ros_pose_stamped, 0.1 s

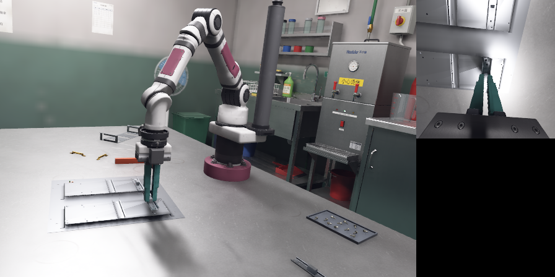R 379 168 39, 0 0 -100, -98 18 0, 7. Camera 711 862 376, -57 -79 -22, -82 56 10
pose: {position: {x: 0.3787, y: 0.1683, z: 0.0390}, orientation: {x: 0.642, y: -0.767, z: 0.002, w: 0.001}}
gripper: {position: 0.0067}

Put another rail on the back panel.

pose: {position: {x: 0.3787, y: 0.1683, z: 0.0370}, orientation: {x: 0.642, y: -0.767, z: 0.001, w: 0.001}}
gripper: {position: 0.0044}
